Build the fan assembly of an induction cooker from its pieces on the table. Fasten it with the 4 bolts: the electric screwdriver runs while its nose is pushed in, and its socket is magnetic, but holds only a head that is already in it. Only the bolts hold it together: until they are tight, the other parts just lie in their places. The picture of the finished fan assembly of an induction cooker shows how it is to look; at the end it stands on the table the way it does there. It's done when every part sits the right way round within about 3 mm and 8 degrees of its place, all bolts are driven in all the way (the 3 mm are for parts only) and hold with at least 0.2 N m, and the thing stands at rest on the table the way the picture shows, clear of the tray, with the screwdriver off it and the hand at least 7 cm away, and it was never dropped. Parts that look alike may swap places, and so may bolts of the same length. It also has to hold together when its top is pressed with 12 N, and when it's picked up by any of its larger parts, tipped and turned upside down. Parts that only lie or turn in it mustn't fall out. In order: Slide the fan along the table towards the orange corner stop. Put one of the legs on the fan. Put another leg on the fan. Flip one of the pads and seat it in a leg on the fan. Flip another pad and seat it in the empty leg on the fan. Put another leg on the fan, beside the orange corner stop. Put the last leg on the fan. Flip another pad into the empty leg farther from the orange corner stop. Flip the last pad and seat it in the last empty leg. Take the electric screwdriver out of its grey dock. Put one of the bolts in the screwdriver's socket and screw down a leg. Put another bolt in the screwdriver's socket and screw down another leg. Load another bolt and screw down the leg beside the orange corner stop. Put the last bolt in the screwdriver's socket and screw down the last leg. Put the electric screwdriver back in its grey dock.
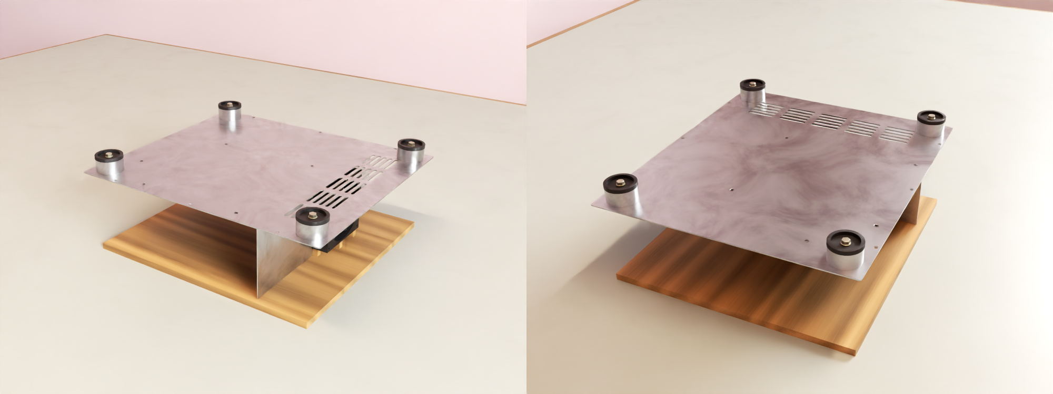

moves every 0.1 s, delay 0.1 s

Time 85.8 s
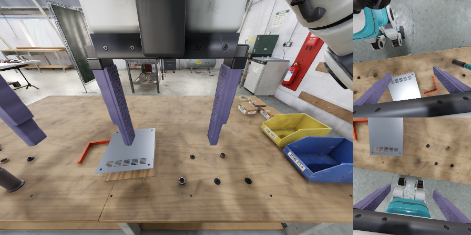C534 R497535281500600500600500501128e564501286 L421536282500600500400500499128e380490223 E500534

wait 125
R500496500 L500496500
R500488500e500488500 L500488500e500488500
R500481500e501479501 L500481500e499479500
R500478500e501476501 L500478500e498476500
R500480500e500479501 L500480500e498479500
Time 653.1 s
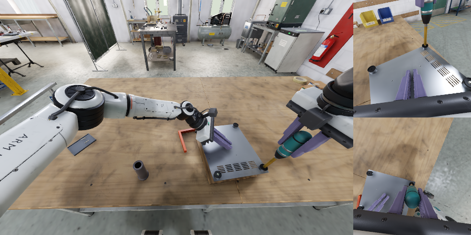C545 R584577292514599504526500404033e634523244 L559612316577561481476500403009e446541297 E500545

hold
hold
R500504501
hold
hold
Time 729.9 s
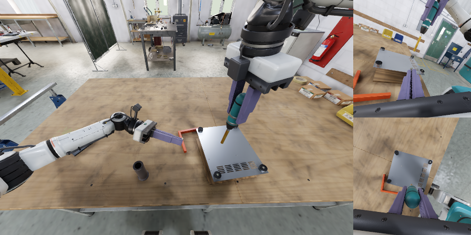C545 R542557306513599504526500404033e602499276 L506598312595519476488450414002e394571271 E500545

L511501498508501494500
L511500498508501494500
L512499499508501494500
L513500499508501495500
L512501499508501495500
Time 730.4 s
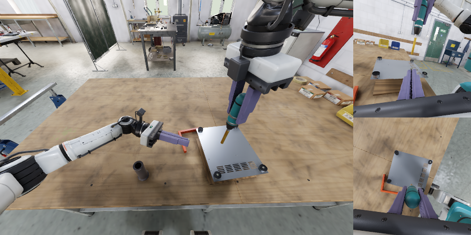C545 R542557306513599504526500404033e602499276 L512599311596512476481466408002e399576271 E500545

L512500499508501495500
L512499499508501495500
L513500498508500495500
L513501497508500494500
L515500497507500494500
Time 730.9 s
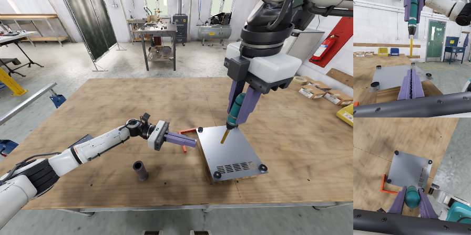C545 R542557306513599504526500404033e602499275 L520599310597506476477483404002e405581271 E500545

L517500497507501495500
L523500497507500496500
L530500494507500496500
L531500493505500497500
L527500493
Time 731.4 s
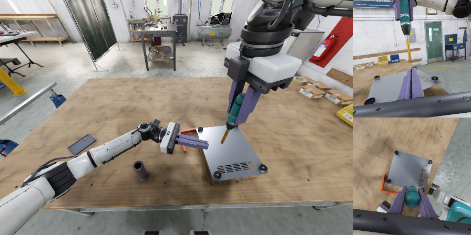C545 R542557306513599504526500404033e602499276 L532599308597500475475499403002e414586272 E500545

L519500494
L512499496
L506500498
hold
hold
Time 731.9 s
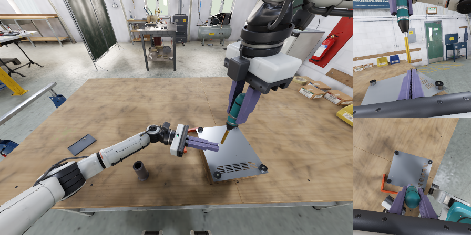C545 R542557306513599504526500404033e602499275 L540599306597500475475499403002e420588272 E500545

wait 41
R499500500
R498502499
R496504499
R496505499
R496505499
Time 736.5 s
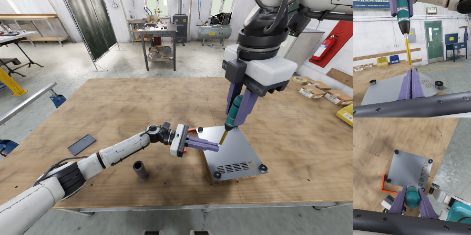C545 R541559306513599504526500404033e602499276 L540599306597500475475499403002e420588272 E500545

R497504499
R499503500 L500499500
R500502500
R500502500
R500502500
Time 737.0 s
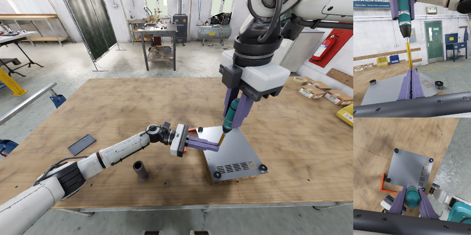C545 R540561306513599504526500404033e601500277 L540599306597501475475499403002e420588272 E500545

R500503500 L500498500500500499509
R500503500
L500499500
R500501500500495500500
R500501500500487500500
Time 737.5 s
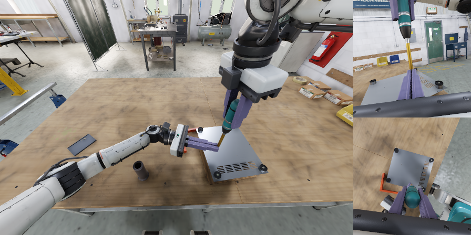C545 R540562306513599504527500404033e601501277 L540599306597501475475499403002e420588272 E500545

R500501500500482500500
R500501500500481500500
R500501500500481500500
R499501500500480500500
R499501501500480500500
